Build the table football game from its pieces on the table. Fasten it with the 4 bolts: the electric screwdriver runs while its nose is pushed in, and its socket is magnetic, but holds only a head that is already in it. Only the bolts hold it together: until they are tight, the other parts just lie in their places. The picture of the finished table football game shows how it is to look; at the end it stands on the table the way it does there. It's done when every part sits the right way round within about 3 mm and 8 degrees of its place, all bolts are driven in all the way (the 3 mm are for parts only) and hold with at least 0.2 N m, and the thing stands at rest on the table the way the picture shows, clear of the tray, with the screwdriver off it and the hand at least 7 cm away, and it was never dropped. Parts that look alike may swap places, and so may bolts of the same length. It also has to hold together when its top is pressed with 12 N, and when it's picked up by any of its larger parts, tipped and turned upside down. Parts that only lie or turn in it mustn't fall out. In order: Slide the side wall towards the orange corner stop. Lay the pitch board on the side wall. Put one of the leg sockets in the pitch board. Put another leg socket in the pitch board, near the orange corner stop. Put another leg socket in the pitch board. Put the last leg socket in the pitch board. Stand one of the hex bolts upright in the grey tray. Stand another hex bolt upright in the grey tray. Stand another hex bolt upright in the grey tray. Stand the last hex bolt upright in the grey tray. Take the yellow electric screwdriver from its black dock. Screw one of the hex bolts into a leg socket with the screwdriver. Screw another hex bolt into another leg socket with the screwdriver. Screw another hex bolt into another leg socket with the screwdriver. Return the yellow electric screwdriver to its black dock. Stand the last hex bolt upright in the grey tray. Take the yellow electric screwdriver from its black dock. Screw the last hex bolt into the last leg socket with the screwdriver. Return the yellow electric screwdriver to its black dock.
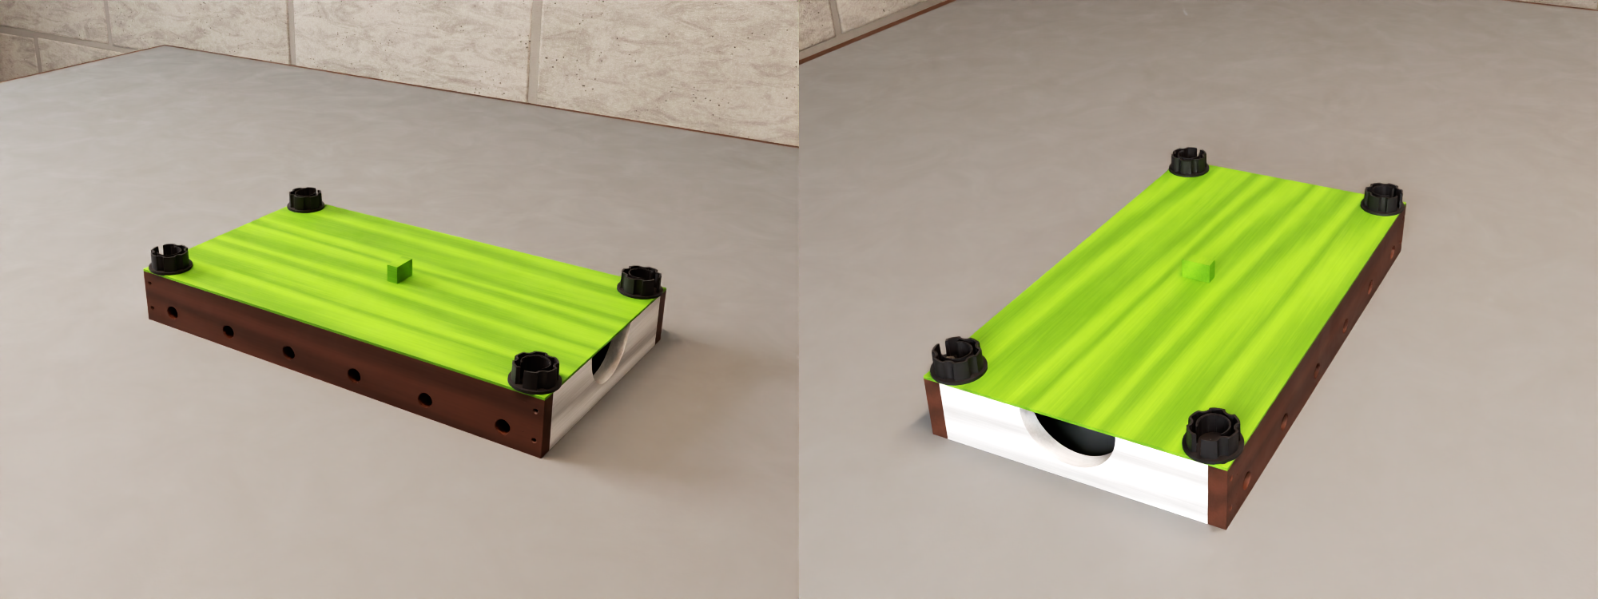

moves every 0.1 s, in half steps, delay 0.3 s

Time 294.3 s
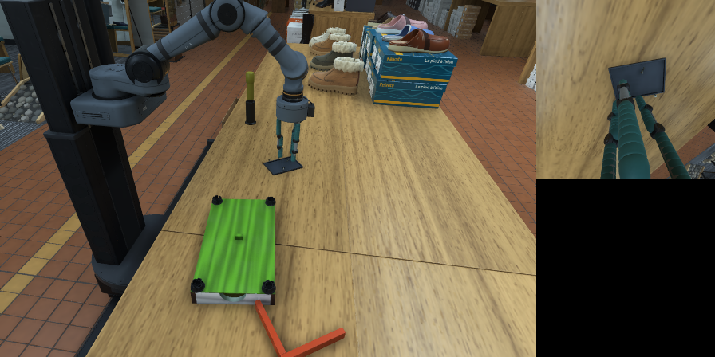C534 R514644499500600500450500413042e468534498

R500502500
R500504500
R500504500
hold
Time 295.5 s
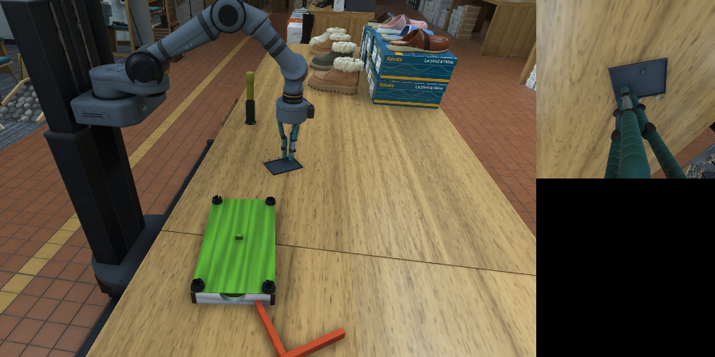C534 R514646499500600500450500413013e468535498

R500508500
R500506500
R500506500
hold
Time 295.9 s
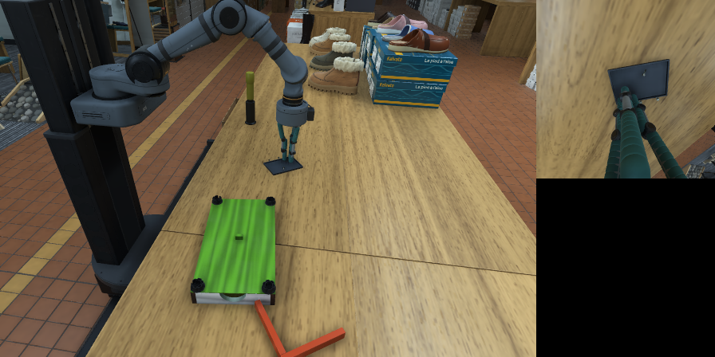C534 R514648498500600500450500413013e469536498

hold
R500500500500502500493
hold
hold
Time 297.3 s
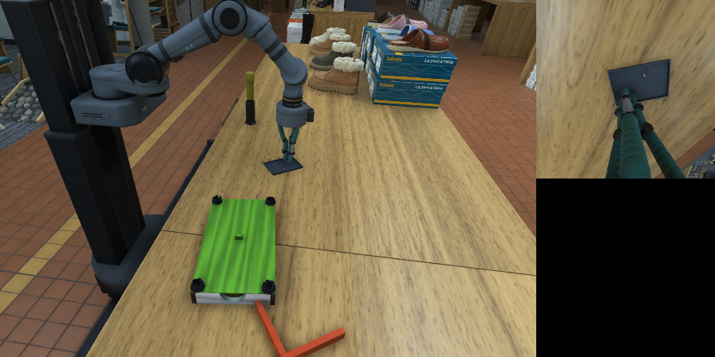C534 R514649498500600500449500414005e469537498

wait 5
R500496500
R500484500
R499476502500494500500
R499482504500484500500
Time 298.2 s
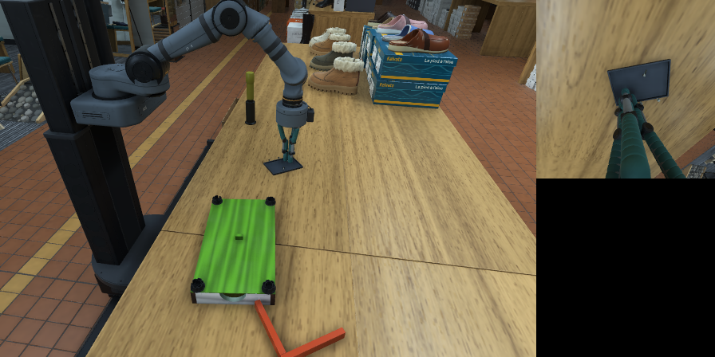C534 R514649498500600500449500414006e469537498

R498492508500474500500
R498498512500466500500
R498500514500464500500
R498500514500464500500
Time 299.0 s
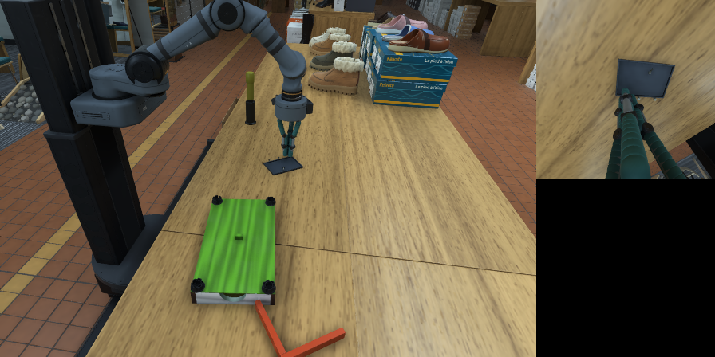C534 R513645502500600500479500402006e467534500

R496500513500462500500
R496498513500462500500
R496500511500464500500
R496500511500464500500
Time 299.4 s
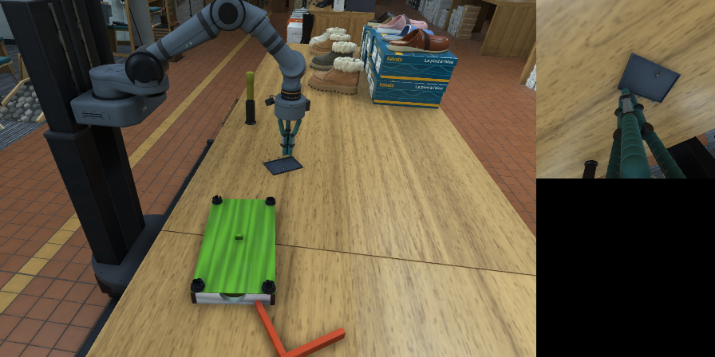C534 R513645504500600500507500400006e467534501

R497504510500468500500
R498514508500478500500
R497522503500488500500
R497520503500494500500
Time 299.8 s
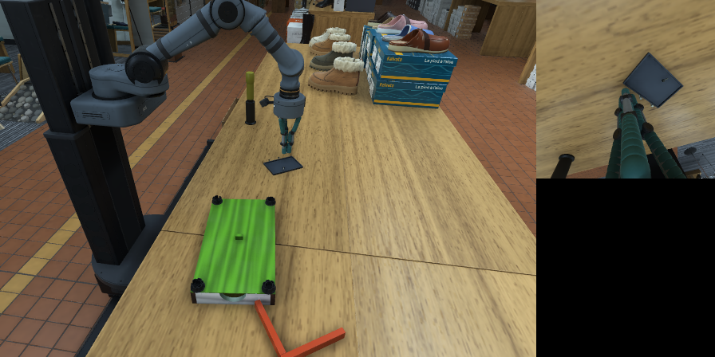C534 R512645507500600500534500406006e467533503

R497514501
hold
hold
R500500500
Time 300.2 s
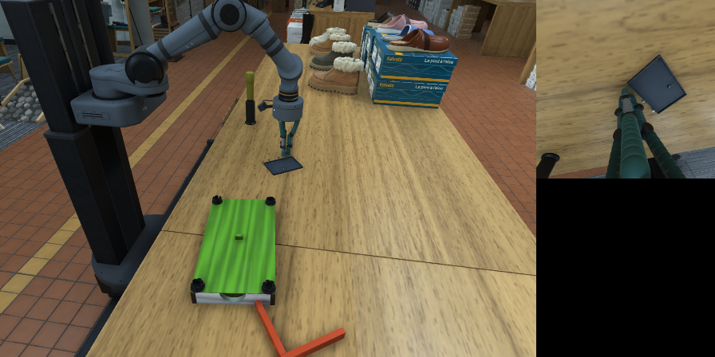C534 R511648508500600500545500411006e468535504

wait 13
R500500500500500500514
R500500500500500500510
hold
hold
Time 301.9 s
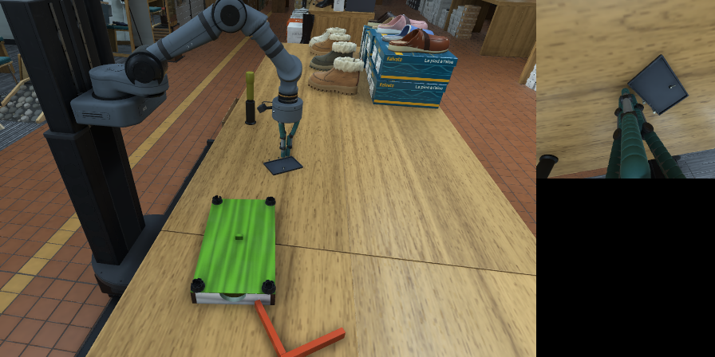C534 R511649508500600500545500411006e468536504

R500498500494500498500
R500494500482500492500
R499490502475500486500
R501492503479500487500
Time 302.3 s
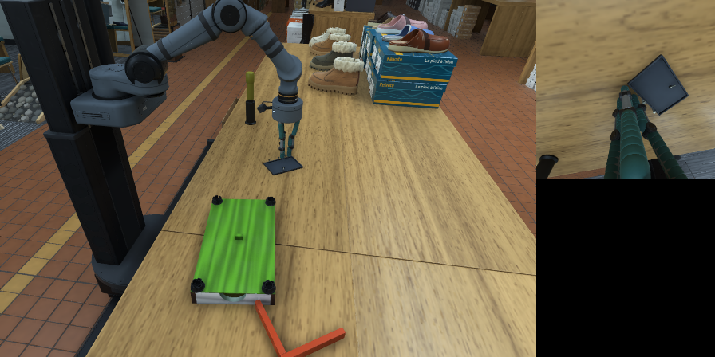C534 R511649508500600500545500411016e468536504

R500496500483500493500
R501500498485500493500
R503500499489500495500
R501500496
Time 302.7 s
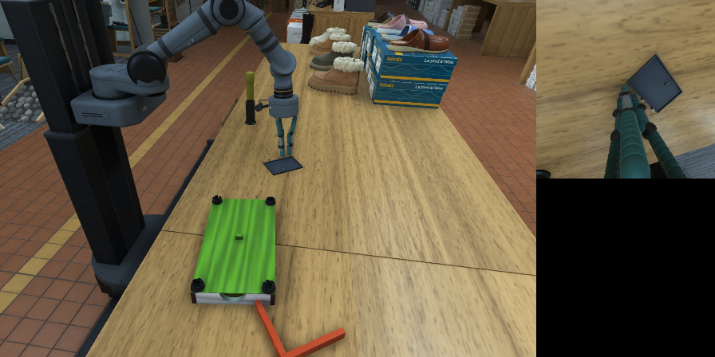C534 R511648508507599486544484412016e465532510

R504500495498500499500
R504500493
R504498495
R504500495
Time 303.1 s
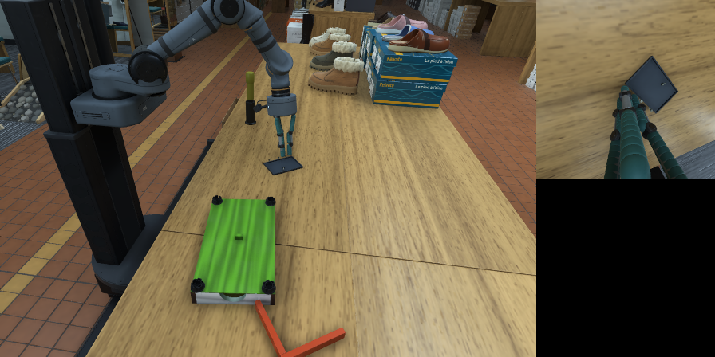C534 R511648507511597479543476413016e465532513

R504500493
R505500491
R503500490502500501500
R502500492505500504500
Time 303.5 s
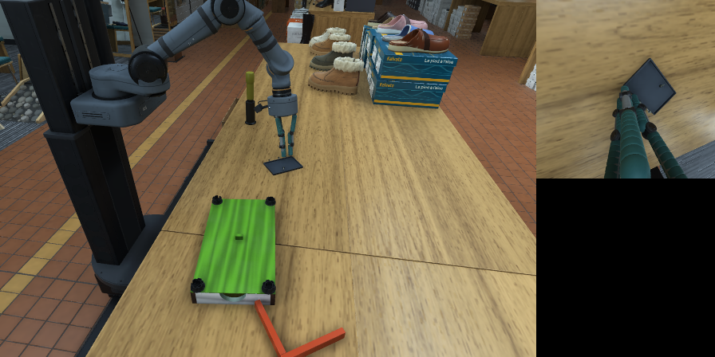C534 R512647506511597478543476413016e465532513

R500498492511500505500
R502500492513500506500
R503500490513500506500
R502502492513500506500
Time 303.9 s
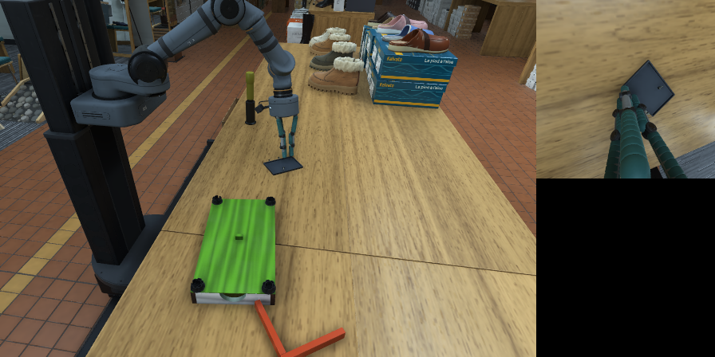C534 R512647505509598480544478413016e466533511

R502502492513500506500
R505502491513500506500
R505502491511500505500
R505502491509500505500
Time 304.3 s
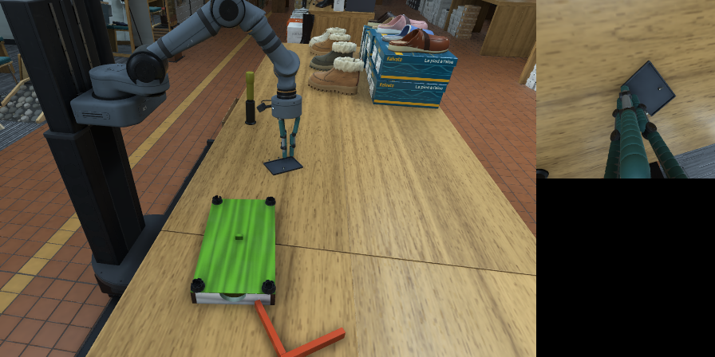C534 R513647504505599490545489411016e467533506

R505502491505500504500
hold
R502504494
R501504496500500500500
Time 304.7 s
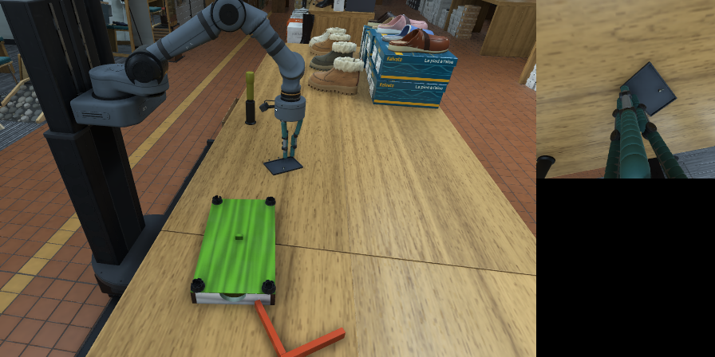C534 R513646503500600499545499411016e468535501

R503504497
hold
hold
R500504500
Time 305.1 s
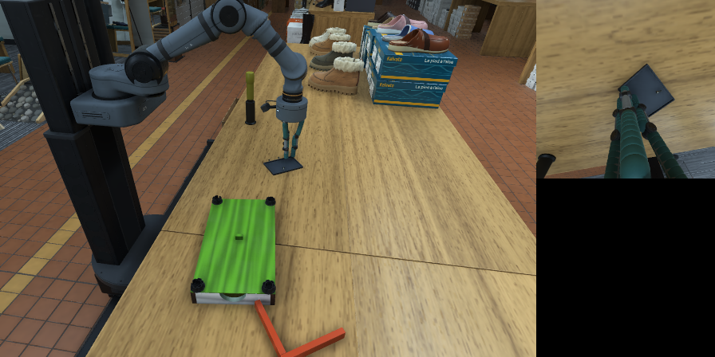C534 R514646502500600500545500411016e468536500

hold
hold
hold
hold
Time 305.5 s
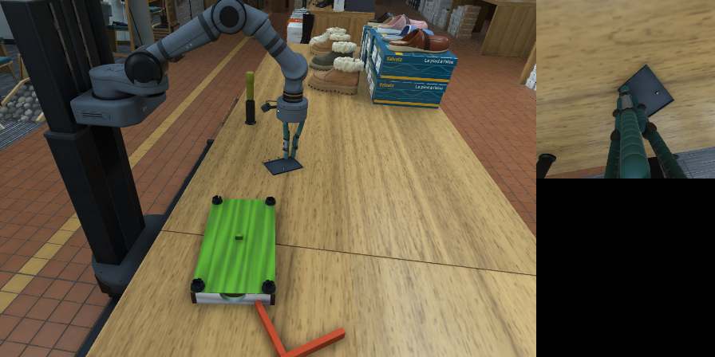C534 R514646502499600500545500411016e468536500

hold
hold
hold
hold
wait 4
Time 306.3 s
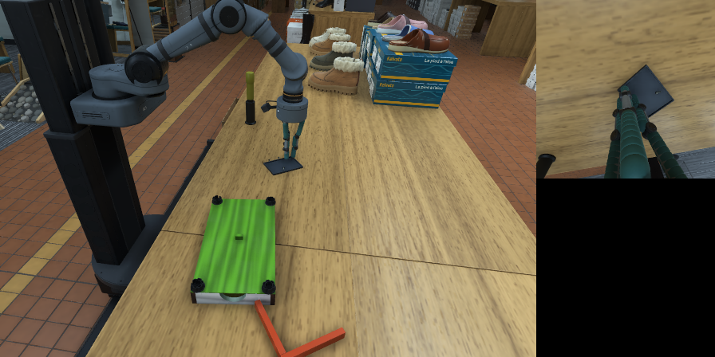C534 R514646502500600500545500411016e468536500

hold
hold
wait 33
R500500500
R500496500
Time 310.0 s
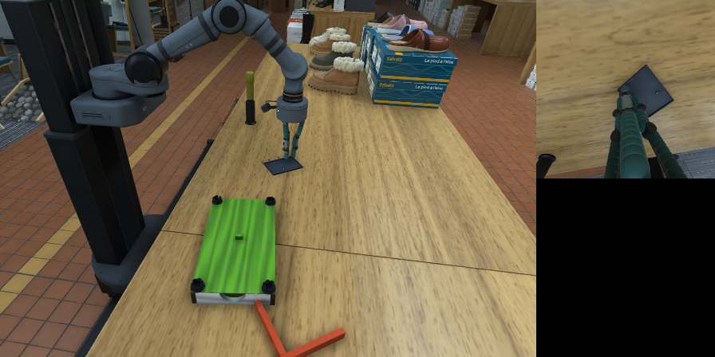C534 R514646502500600500545500411016e468536500

R500490500
R500486500500500500526
R501486498500502500500
R500486492500504500500
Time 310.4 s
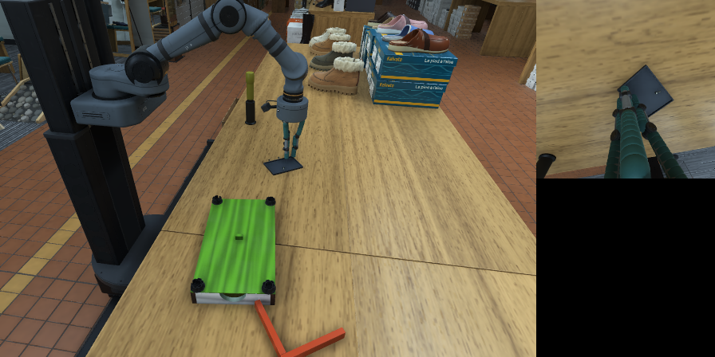C534 R514645502500600500545500411016e468536500

R495490477500510500500
R485498460500520500500
R483502447500524500500
R483502440500526500500
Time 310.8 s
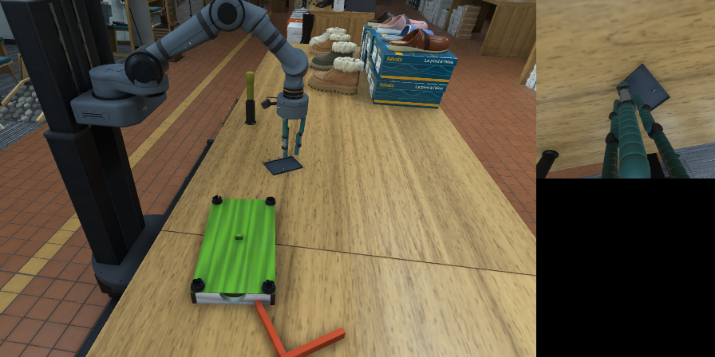C534 R514642500500600500543500410040e467534500

R488504452500520500500
R492508472500512500500
R495508490
R499504497500502500500
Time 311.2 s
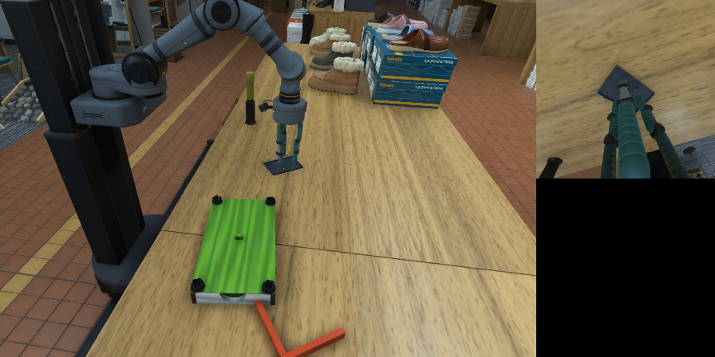C534 R511643489500600500527500404042e465532493

hold
hold
hold
hold
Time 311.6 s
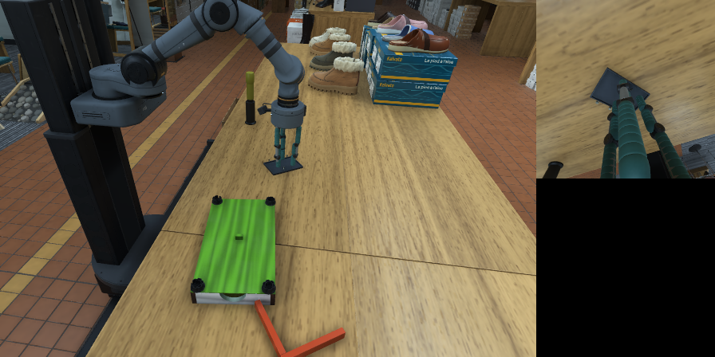C534 R510644487500600500523500403042e465532490

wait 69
R500502500500500500474
hold
R498504499
R499506497
R497506497500498500500
R496504499
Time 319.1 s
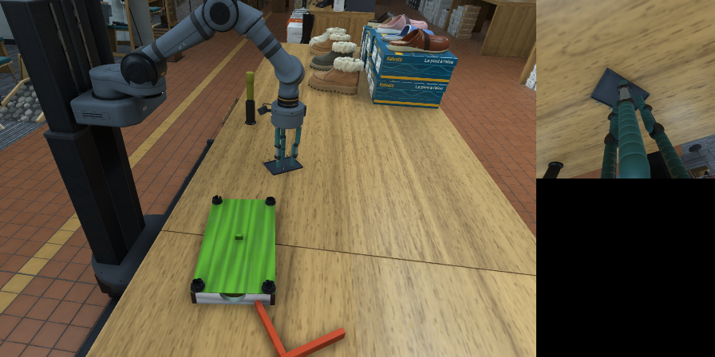C534 R510644487500600500523500403035e465533490

R496504501
R497506501
R500508500
R500510500
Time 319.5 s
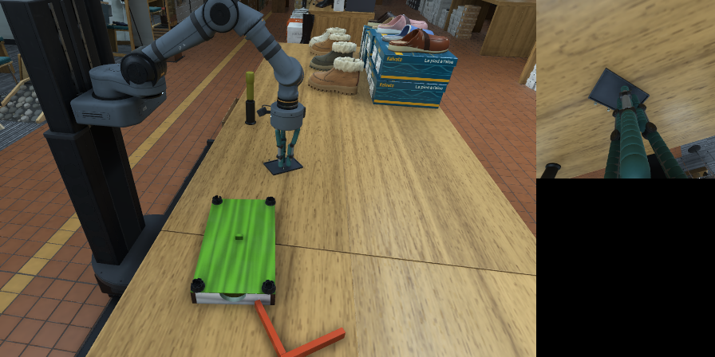C534 R509645486500600500524500403016e465533490

R498510499
R498510499
R500508500
hold
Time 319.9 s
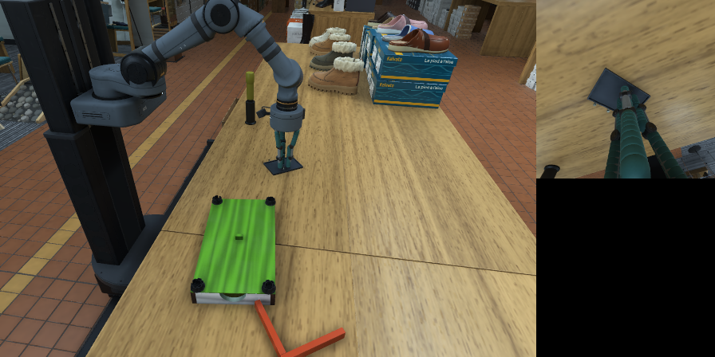C534 R509647487500600500524500403016e465534490

hold
R502500501500500500491
hold
hold
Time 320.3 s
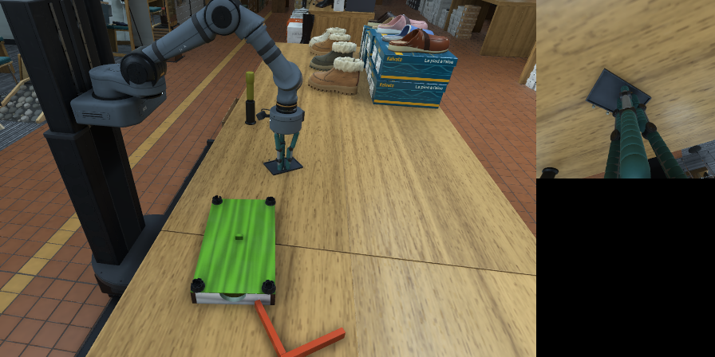C534 R509648487500600500524500403016e466535490

hold
hold
hold
hold
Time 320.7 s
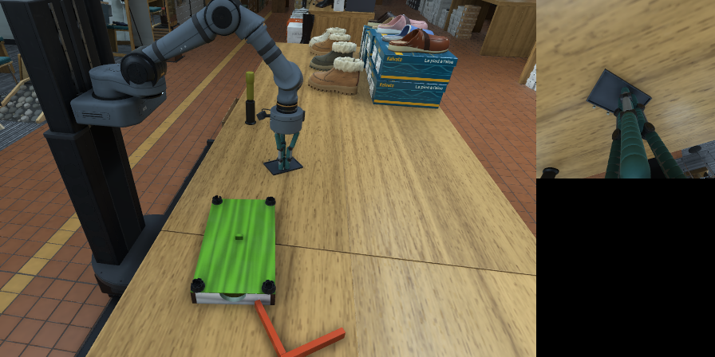C534 R509648487500600500524500403009e466535490

hold
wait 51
R500494500
R498482499
R498478499500506500500
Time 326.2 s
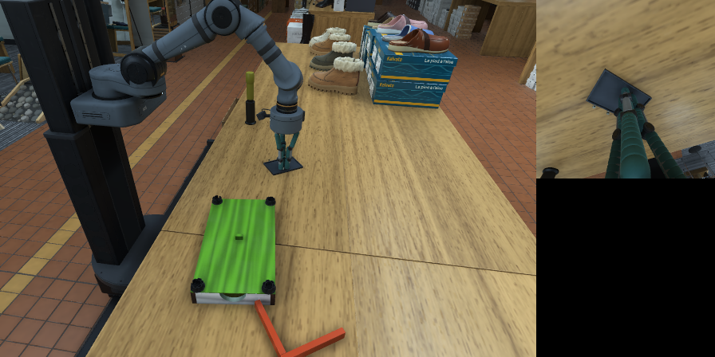C534 R509648487500600500524500403009e466535490

R501484498500516500500
R503492499500524500500
R504498499500532500500
R503500497500536500500
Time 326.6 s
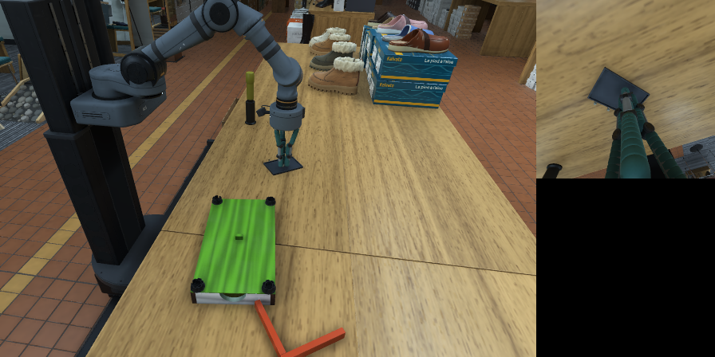C534 R509645487500600500521500402009e465533490

R503500497500538500500
R502500494500538500500
R502500494500536500500
R502500494500536500500
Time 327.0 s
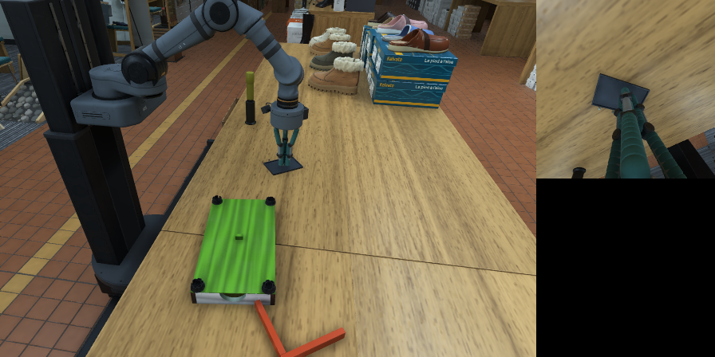C534 R510644486500600500497500400009e465532490

R503500497500536500500
R503500497500536500500
R504500495500536500500
R504500495500538500500
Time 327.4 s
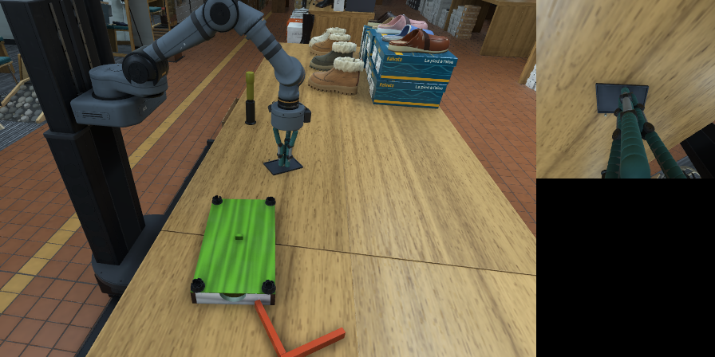C534 R510644485500600500469500405009e465533489

R504500495500538500500
R504500495501536498500e498504493
R504500495501536498500
R502500494500536500500
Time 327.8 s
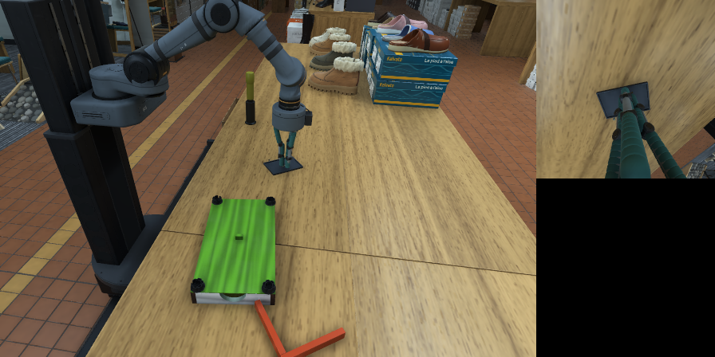C534 R511644484500600501444500417009e466533489

R501500496500536500500
R501502496498536499500
R500500492498536499500
R502500494500536500500
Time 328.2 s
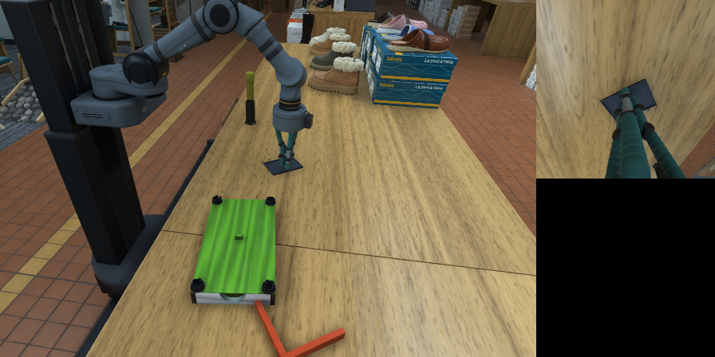C534 R512644483500600501424501435009e466533488

R502500494500536500500
R502500494500536500500
R502500494500536500500
R502500494500538500500
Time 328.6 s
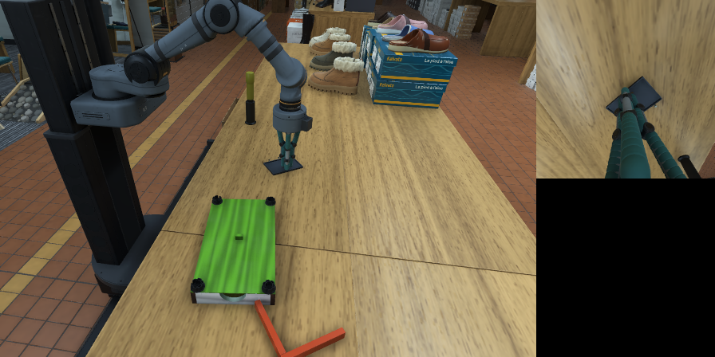C534 R512645482501600501409501459009e466533488

R502500494500536500500
R501500496500536500500
R499500496500536500500
R500500494498536499500
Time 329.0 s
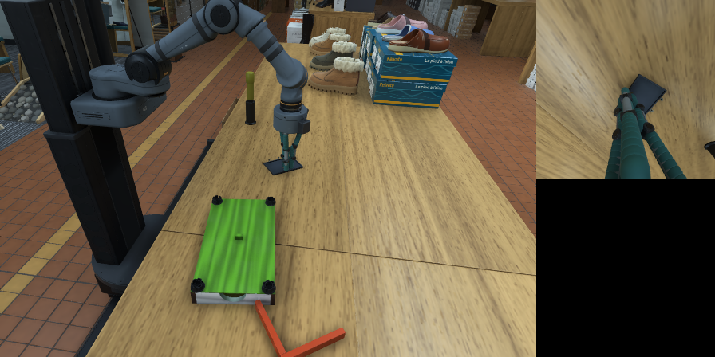C534 R512645480501600501401501486009e467534488

R502500494498536499500
R502500494500536500500
R502500494500536500500
R500500494500538500500
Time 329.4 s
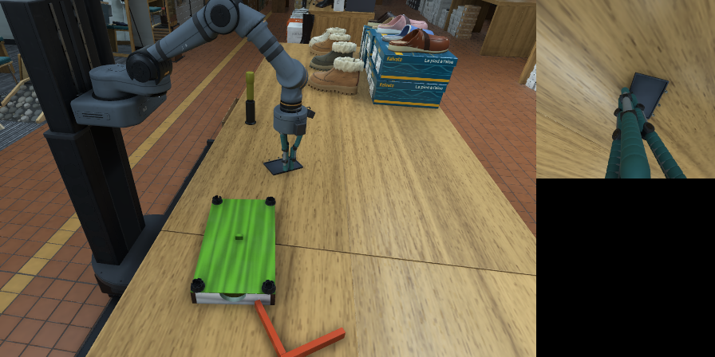C534 R512645479501600500401501513009e467534488

R499500496500538500500
R501502496500536500500
R501500496498536499500
R502500494498536499500
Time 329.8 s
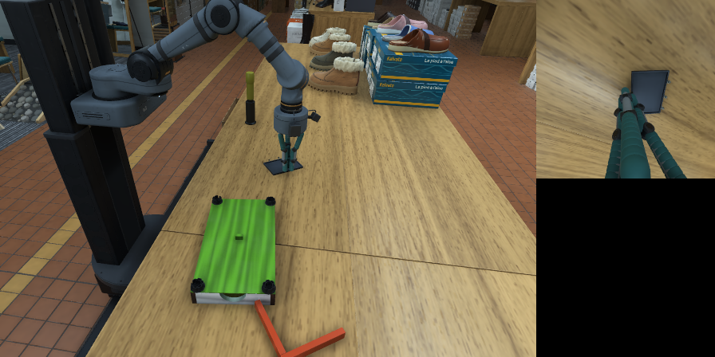C534 R513645478501600500408501540009e467534488

R500500494500536500500
R500502494500536500500
R501502496500534500500
R501504498500528500500
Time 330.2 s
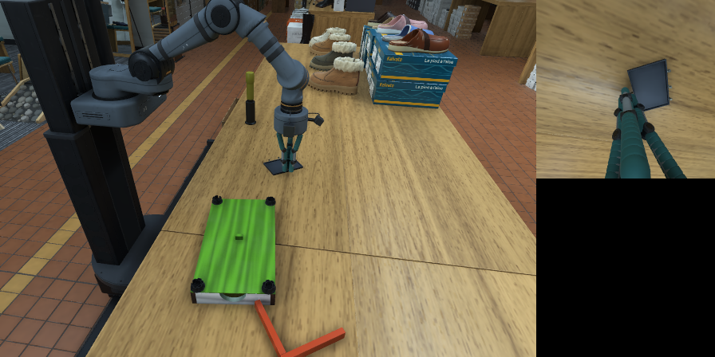C534 R513645477501600499423501563009e467534488

R501512498500520500500
R499520497498512499500
R500520500
R499514502500500500500
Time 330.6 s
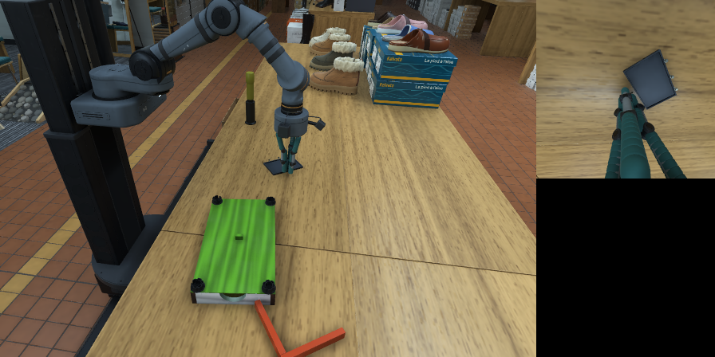C534 R513645476500600500439501579009e468534488

hold
hold
hold
hold
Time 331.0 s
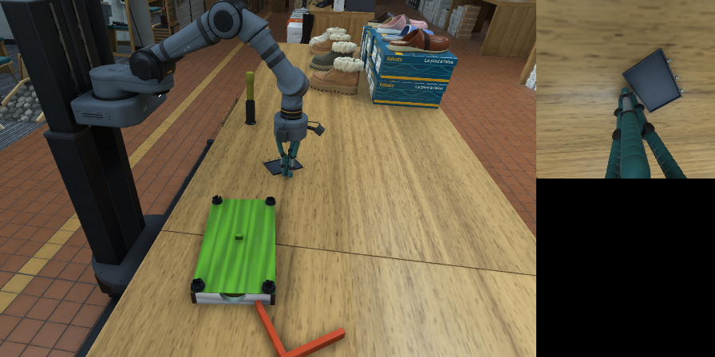C534 R513649476500600499442501582009e469537488

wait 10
R500500500500500500507
hold
hold
hold
hold
